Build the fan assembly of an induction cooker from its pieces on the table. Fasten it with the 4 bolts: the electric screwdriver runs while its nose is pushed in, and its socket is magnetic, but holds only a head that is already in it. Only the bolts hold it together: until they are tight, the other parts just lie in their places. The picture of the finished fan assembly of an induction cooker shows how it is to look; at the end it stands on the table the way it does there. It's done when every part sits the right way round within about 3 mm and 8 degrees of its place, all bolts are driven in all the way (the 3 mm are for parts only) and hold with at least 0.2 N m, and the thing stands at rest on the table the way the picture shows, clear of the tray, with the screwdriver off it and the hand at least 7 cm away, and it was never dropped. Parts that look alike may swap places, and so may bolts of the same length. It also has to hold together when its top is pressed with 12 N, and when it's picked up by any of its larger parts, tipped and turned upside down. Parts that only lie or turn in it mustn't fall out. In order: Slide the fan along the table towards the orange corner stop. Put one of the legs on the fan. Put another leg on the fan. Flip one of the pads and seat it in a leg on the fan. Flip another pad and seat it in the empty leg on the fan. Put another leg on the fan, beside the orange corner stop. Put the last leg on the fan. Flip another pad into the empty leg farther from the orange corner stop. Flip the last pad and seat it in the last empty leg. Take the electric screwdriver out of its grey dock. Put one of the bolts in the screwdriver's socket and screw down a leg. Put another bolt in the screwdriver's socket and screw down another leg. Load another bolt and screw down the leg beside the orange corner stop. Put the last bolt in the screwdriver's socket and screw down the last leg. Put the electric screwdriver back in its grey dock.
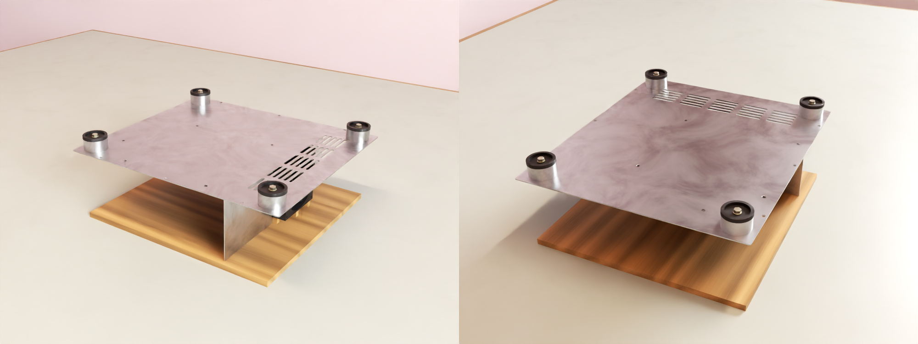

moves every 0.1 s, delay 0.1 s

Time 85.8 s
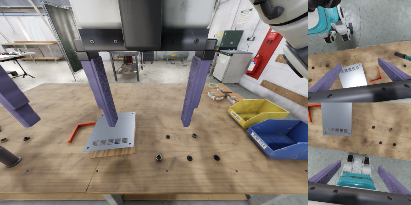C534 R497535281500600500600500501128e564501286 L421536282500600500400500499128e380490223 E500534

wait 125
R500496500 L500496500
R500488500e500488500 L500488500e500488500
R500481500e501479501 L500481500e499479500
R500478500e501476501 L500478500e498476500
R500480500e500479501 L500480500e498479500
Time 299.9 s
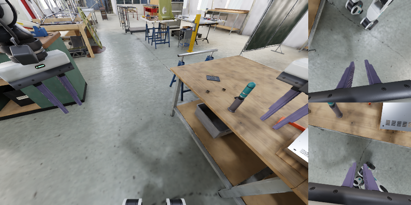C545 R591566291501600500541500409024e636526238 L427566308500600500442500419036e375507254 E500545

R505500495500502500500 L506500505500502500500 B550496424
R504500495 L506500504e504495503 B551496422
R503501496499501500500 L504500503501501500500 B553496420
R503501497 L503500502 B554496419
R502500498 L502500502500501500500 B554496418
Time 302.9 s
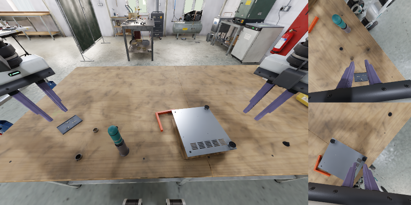C545 R582567300500600500550500414024e632522249 L417567300500600500450500413036e369514244 E500545

hold
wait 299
L500500500500500500504
L500503502
L499508504
L498517508500498499500
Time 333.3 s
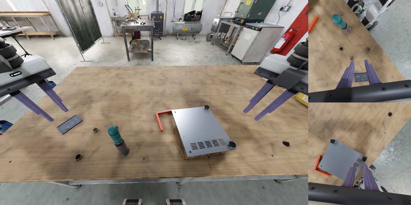C545 R582567300500600500550500413024e632522249 L417568301500600500450500413036e369514244 E500545

L497526512499496497500
L496534515499494496500
L496538518499493496500
L496540520499492495500
L497541520499492495500e503507510
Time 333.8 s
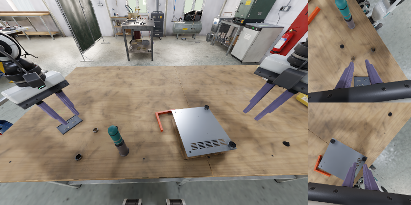C545 R582567300500600500550500413024e632522249 L415585308506600498459501409040e369518247 E500545

L496541519499492495500
L495539519499492495500
L495536517499493496500
L496531515499494497500
L498523511
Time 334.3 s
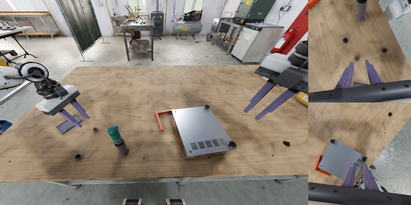C545 R582566300500600500550500413024e632522249 L413606318515599496473500404040e371522254 E500545

L498514507500499499500
L499506504
L500502501
hold
hold
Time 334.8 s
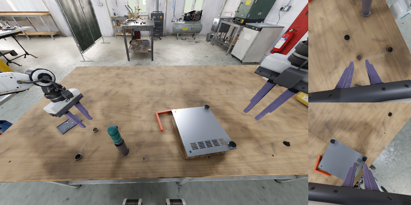C545 R582566300500600500550500413024e632522249 L412612321517598496475500403040e372525257 E500545

hold
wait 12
L501503500
L503506500
L506512500e503499505
L509519499
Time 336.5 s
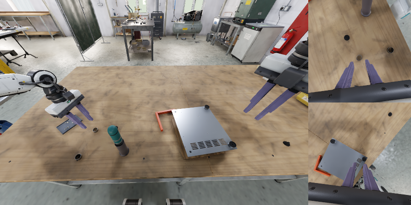C545 R582566300500600500550500413024e632522249 L413613321517598496475500403040e372525258 E500545

L509521499
L507522499
L504519500
L501515499
L500511499
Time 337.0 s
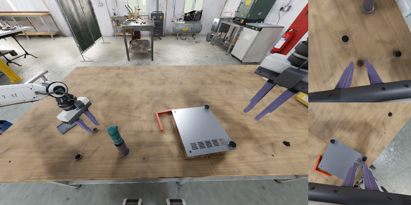C545 R582566300500600500550500413024e632522249 L417625321517598496475500403040e375527262 E500545

L499508500
L499505500
L500503500e498506498
hold
L500501500
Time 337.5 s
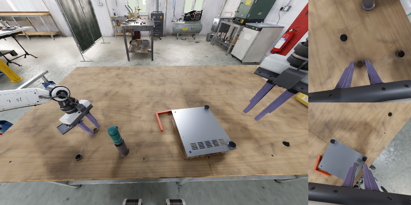C545 R582567300500600500550500413024e632522249 L417629320517598496475500403040e375531262 E500545

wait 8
L500500500500500500460
hold
hold
hold
hold
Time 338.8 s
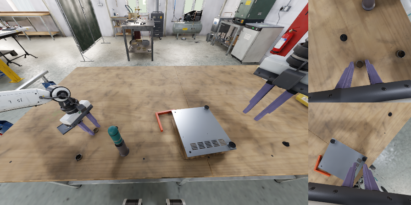C545 R582567300500600500550500413024e632522249 L417629320517598496475500403037e375531262 E500545

hold
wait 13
L500498500
L499495500
L499489500
L500483500
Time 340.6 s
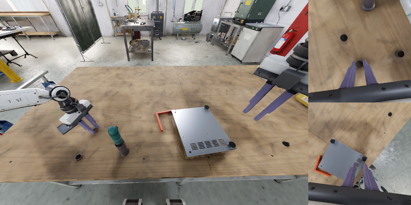C545 R582567300500600500550500413024e632522248 L416628320517598496475500403024e374531262 E500545

L508474502
L519465504
L532466507
L542474508
L547483510e521488525
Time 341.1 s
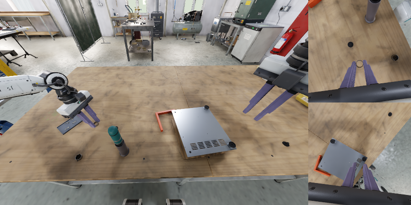C545 R582567300500600500550500413024e632522249 L424613322517598496475501403024e376526263 E500545

L549488510
L550491510
L549493510
L550496509
L551499509e534496524
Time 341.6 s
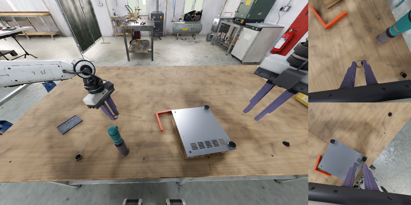C545 R582567300500600500550500413024e632522249 L451606328516599496475500403024e390521278 E500545

L550500511
L550498512
L551499511
L552499509
L552499509
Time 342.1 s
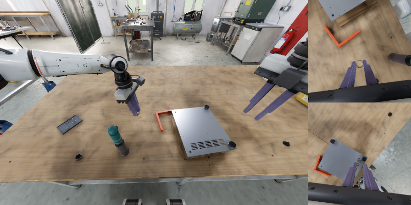C545 R582566300500600500550500413024e632522249 L480605334517599495475500403024e412521291 E500545

L551499509e546502511
L550499509
L550498510
L547497509
L541495509
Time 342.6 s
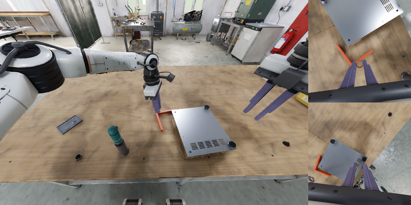C545 R582566300500600500550500413024e632522249 L508604339517598495475499403024e439524297 E500545

L530495507
L519498503
L509499502
hold
L500500500
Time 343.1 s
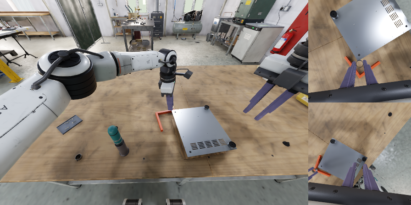C545 R582567300500600500550500413024e632522249 L523603342517598496475500403024e455527296 E500545

hold
hold
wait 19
L501500500
L504501499
L507503497
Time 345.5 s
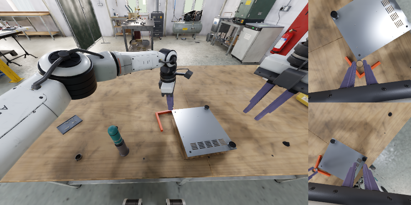C545 R582566300500600500550500413024e632522249 L523603342517598496475500403024e455527296 E500545

L511505496
L513507495
L512507496
L509507497
L504506499
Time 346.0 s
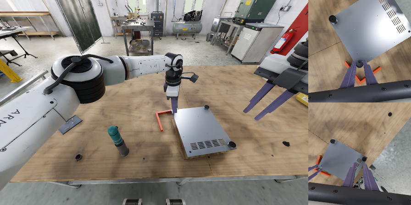C545 R582567300500600500550500413024e632522249 L529606339517598496475500403024e460529295 E500545

L501505500
L500505501
L501504500
L501502500
hold
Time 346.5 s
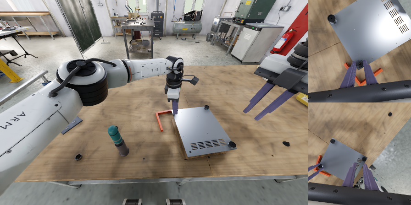C545 R582567300500600500550500413024e632522249 L530608339517598496475500403024e461531294 E500545

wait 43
L500501500500500500514
hold
hold
hold
L500500500
hold
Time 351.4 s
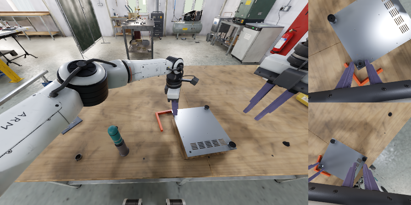C545 R582567300500600500550500413024e632522249 L530609339517598496475500403038e461531294 E500545

hold
L500498500
L499494500
L499488500500500500504
L500483500
L489478499
L471475498
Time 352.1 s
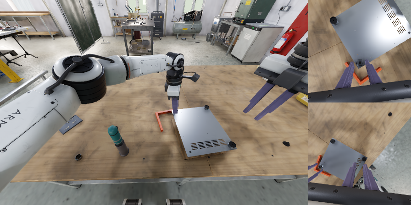C545 R582566300500600500550500413024e632522249 L530604339517598496475500403041e461528294 E500545

L458482495500500499500
L453493489499500498500e442483502
L451500486498500498500
L450503486498500498500
L450505485499500498503
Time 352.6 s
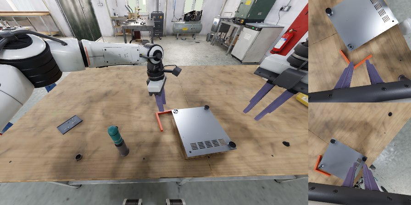C545 R582567300500600500550500413024e632522249 L508597335519598496475501403042e434519296 E500545

L450506483499500498500
L452506481498500498500
L453506479
L454507478499500499503e456500477
L455507478499500498494
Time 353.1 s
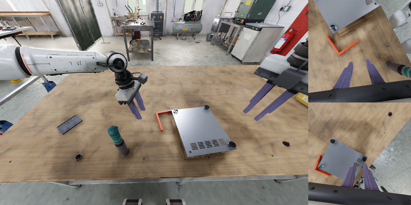C545 R582567300500600500550500413024e632522248 L481599325523597495475501403045e404519287 E500545

L454508477498500498500
L455508476
L455508475499500499500
L455508476499501498500
L456508475498501498500
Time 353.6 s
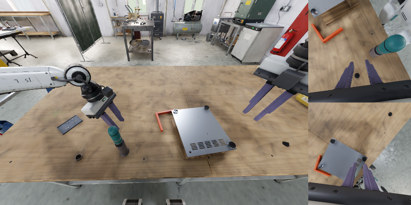C545 R582567300500600500550500413024e632522248 L456604312527596495476501403039e381523269 E500545

L458507474498500499500
L458506474499500499500
L457506475499500498500
L456507475
L455507476499500499500
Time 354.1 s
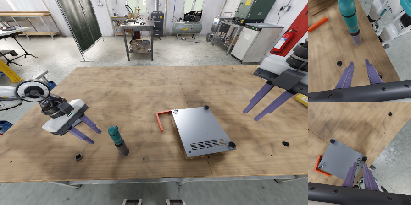C545 R582567300500600500550500413024e632522248 L432608298531595493475501403039e366530244 E500545

L457506478499500499500
L461505482
L471504488
L482503493
L491501497
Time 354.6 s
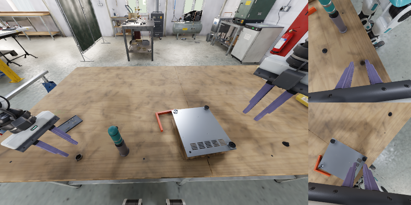C545 R582567300500600500550500413024e632522249 L410611287533594493475501403039e362535222 E500545

hold
hold
hold
hold
hold
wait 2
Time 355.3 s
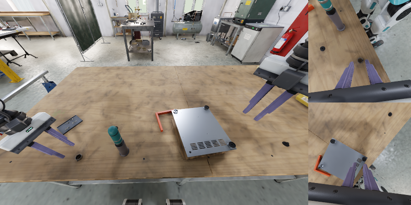C545 R582567300500600500550500413024e632522249 L408611286533594492475501403039e362536221 E500545

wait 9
L500501500
L501505499
L504510498
L508516498
L509521498
L507523498
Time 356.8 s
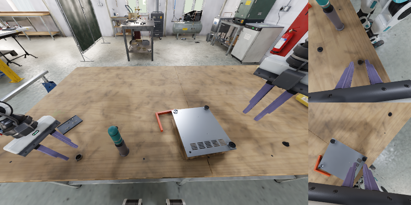C545 R582567300500600500550500413024e632522249 L410617286533594492475500403039e362536222 E500545

L504522498
L502518498
L500513499
L499510500
L500507501
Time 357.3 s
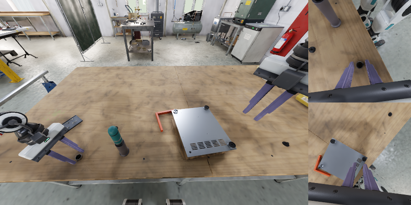C545 R582567300500600500550500413024e632522249 L412627285533594492475500403039e362536225 E500545

L500505501
L500503500
hold
hold
hold
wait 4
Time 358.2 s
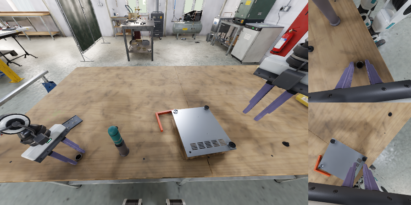C545 R582567300500600500550500413024e632522248 L412629285533594492475501403039e362536226 E500545

hold
hold
hold
L500500500500500500460
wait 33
R501501500500500500505 L500499500
R505502500 L500497500
